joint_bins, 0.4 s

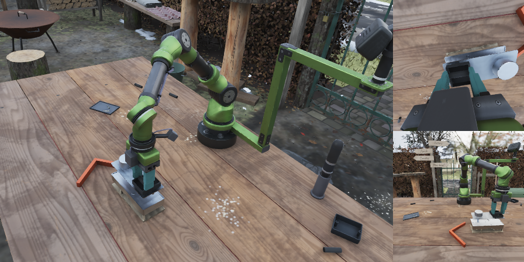R joints 7 41 46 82 -56 83 16, 450 178 130, 0 -2 -100, 6 -100 2, 48. Camera 760 763 756, -53 -63 -56, -79 60 7

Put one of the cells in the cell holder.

130 129 129 129 131 124 128 103
